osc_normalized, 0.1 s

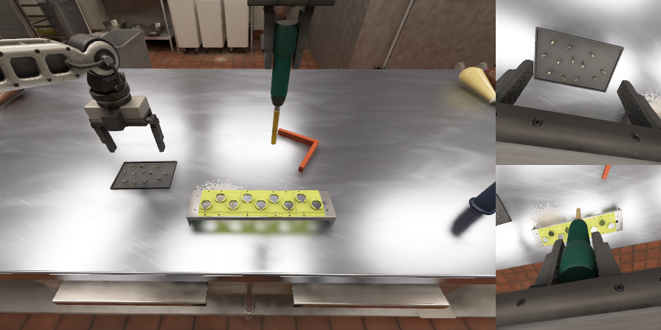R 486 -54 308, 1 0 -100, 0 -100 0, 34. L 532 272 90, 0 0 -100, 2 -100 0, 109. Base. Head 0 45. Camera 122 0 435, 71 0 -71, 0 -100 0

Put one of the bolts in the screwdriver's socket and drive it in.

[0.000, 0.000, 0.000, 0.000, 0.000, 0.000, 0.55, -0.004, -0.001, -0.003, 0.000, 0.000, -0.074, -0.48, 0.000, 0.000, 0.000, 0.000, 0.000]
